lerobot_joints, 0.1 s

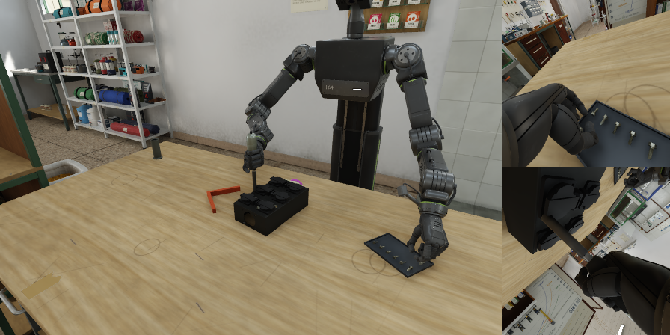R joints 35 31 -51 90 -10 -23 -36, 667 -124 182, 96 -26 -12, 24 96 -16, 0, tips 31 55 85, 16 29 61, 5 26 63, -7 23 60, -18 23 59. L joints 25 23 3 64 22 -50 27, 621 392 28, 19 -29 -94, -84 -55 0, 6, tips 15 -26 90, 15 -53 91, 5 -36 62, -8 -34 55, -18 -33 50. Torso joints 752. Base. Camera 1338 426 577, -72 -55 -42, -59 81 -5
{"right_j1.pos": 35.4, "right_j2.pos": 31.1, "right_j3.pos": -50.8, "right_j4.pos": 90.1, "right_j5.pos": -9.7, "right_j6.pos": -23.2, "right_j7.pos": -36.2, "right_grip.pos": 0, "right_thumb_x.pos": 30.6, "right_thumb_y.pos": 54.8, "right_thumb_z.pos": 85.4, "right_index_x.pos": 16.4, "right_index_y.pos": 29.3, "right_index_z.pos": 61.0, "right_middle_x.pos": 4.5, "right_middle_y.pos": 26.3, "right_middle_z.pos": 62.7, "right_ring_x.pos": -7.1, "right_ring_y.pos": 22.6, "right_ring_z.pos": 59.7, "right_little_x.pos": -17.7, "right_little_y.pos": 22.6, "right_little_z.pos": 58.6, "left_j1.pos": 24.9, "left_j2.pos": 22.6, "left_j3.pos": 2.8, "left_j4.pos": 64.4, "left_j5.pos": 21.9, "left_j6.pos": -50.3, "left_j7.pos": 26.9, "left_grip.pos": 8, "left_thumb_x.pos": 14.9, "left_thumb_y.pos": -25.9, "left_thumb_z.pos": 90.2, "left_index_x.pos": 14.8, "left_index_y.pos": -52.9, "left_index_z.pos": 91.4, "left_middle_x.pos": 5.1, "left_middle_y.pos": -36.4, "left_middle_z.pos": 62.1, "left_ring_x.pos": -8.5, "left_ring_y.pos": -33.6, "left_ring_z.pos": 55.4, "left_little_x.pos": -18.3, "left_little_y.pos": -32.5, "left_little_z.pos": 49.6, "t1.pos": 752.3, "forward.pos": 0.0, "left.pos": 0.0, "turn_left.pos": 0.0}

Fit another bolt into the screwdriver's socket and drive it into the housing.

{"right_j1.pos": 34.7, "right_j2.pos": 30.7, "right_j3.pos": -50.1, "right_j4.pos": 89.6, "right_j5.pos": -11.1, "right_j6.pos": -22.4, "right_j7.pos": -36.2, "right_grip.pos": 0, "right_thumb_x.pos": 28.7, "right_thumb_y.pos": 58.7, "right_thumb_z.pos": 83.3, "right_index_x.pos": 16.4, "right_index_y.pos": 36.2, "right_index_z.pos": 43.9, "right_middle_x.pos": 3.8, "right_middle_y.pos": 38.3, "right_middle_z.pos": 46.7, "right_ring_x.pos": -9.1, "right_ring_y.pos": 35.7, "right_ring_z.pos": 41.8, "right_little_x.pos": -18.8, "right_little_y.pos": 33.9, "right_little_z.pos": 36.9, "left_j1.pos": 25.0, "left_j2.pos": 22.6, "left_j3.pos": 2.7, "left_j4.pos": 64.3, "left_j5.pos": 21.8, "left_j6.pos": -50.3, "left_j7.pos": 26.9, "left_grip.pos": 7, "left_thumb_x.pos": 15.0, "left_thumb_y.pos": -26.6, "left_thumb_z.pos": 90.2, "left_index_x.pos": 14.7, "left_index_y.pos": -52.0, "left_index_z.pos": 91.3, "left_middle_x.pos": 5.0, "left_middle_y.pos": -36.5, "left_middle_z.pos": 62.4, "left_ring_x.pos": -8.5, "left_ring_y.pos": -33.5, "left_ring_z.pos": 55.4, "left_little_x.pos": -18.2, "left_little_y.pos": -32.6, "left_little_z.pos": 49.6, "t1.pos": 752.1, "forward.pos": 0.0, "left.pos": 0.1, "turn_left.pos": 0.0}
